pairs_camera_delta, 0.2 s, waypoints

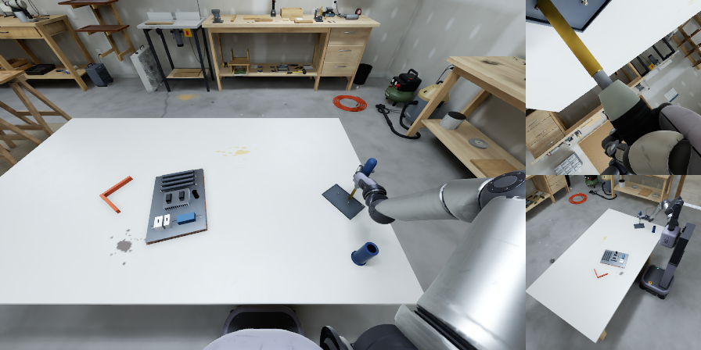R 398 -10 674, 70 -49 52, -71 -41 57, 0, tips 14 55 98, 17 60 105, 4 32 102, -11 49 102. Base. Head 0 50. Camera 1408, 0 -65 -76

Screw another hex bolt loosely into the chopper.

position x=-19 y=-17 z=+16 rotation rx=+0.2 ry=-8.8 rz=-10.2 thumb thumb_x=+3 thumb_y=+13 thumb_z=-8 index index_x=+0 index_y=-7 index_z=-1 middle middle_x=+1 middle_y=-4 middle_z=-3 ring ring_x=+0 ring_y=+1 ring_z=+0 | base forward=+0 left=+0 turn_left=+0.0
